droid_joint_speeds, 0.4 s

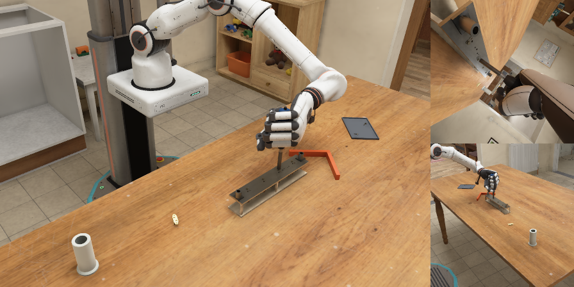R joints -15 53 71 149 -117 -106, 654 -97 167, -62 -77 -17, 79 -59 -17, 0, tips 49 92 145, 29 60 90, 8 56 92, -14 51 85, -31 49 80. Torso joints 448. Base. Camera 1228 -779 717, -60 58 -55, 69 73 1

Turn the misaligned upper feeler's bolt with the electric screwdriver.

[0.00, -0.01, 0.02, -0.01, 0.01, 0.01, 1.00, 0.000, 0.000, 0.000, 0.000, 0.000, 0.000, 0.000, 0.000, 0.000, 0.000, 0.000, 0.000, 0.000, 0.000, 0.000, 0.000, 0.000, 0.000, 0.000]
